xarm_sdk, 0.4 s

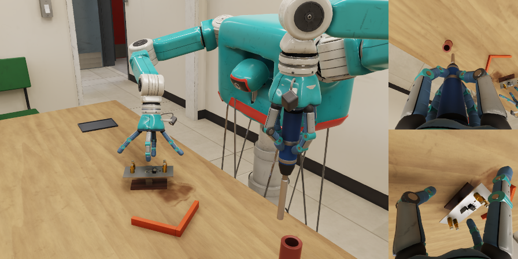R 427 -40 830, 15 31 -94, 43 84 34, 85, tips 0 -49 123, 92 0 112, 0 49 124, -96 0 108. L 332 456 1062, -2 -1 -100, 100 0 -2, 21, tips 0 15 120, 19 0 121, 0 -20 122, -17 0 122. Base. Camera 712 886 1315, -39 -84 -38, -91 42 1
right.set_servo_cartesian([426.8, -39.9, 830.2, 160.1, -0.5, 153.2])
right.set_gripper_position(572)
right.move_thumb(0.0, -49.4, 123.1)
right.move_index(92.4, 0.0, 111.9)
right.move_middle(0.0, 48.8, 123.7)
right.move_ring(-96.0, 0.0, 108.2)
left.set_servo_cartesian([331.5, 456.2, 1061.6, -179.0, 0.8, 90.2])
left.set_gripper_position(144)
left.move_thumb(0.0, 15.3, 120.1)
left.move_index(18.7, 0.0, 121.1)
left.move_middle(0.0, -19.5, 121.5)
left.move_ring(-17.3, 0.0, 121.8)
base.move(0.0, 0.0, 0.0)

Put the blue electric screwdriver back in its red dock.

right.set_servo_cartesian([427.2, -40.1, 830.0, 160.1, -0.5, 153.2])
right.set_gripper_position(573)
right.move_index(96.0, 0.0, 108.3)
right.move_middle(0.0, 49.2, 123.7)
right.move_ring(-95.9, 0.0, 108.3)
left.set_servo_cartesian([327.6, 489.6, 1061.8, -178.9, 0.6, 90.2])
left.set_gripper_position(45)
left.move_thumb(0.0, -9.5, 102.9)
left.move_index(-19.3, 1.0, 90.1)
left.move_middle(-1.0, 18.4, 90.5)
left.move_ring(21.7, 1.0, 87.8)
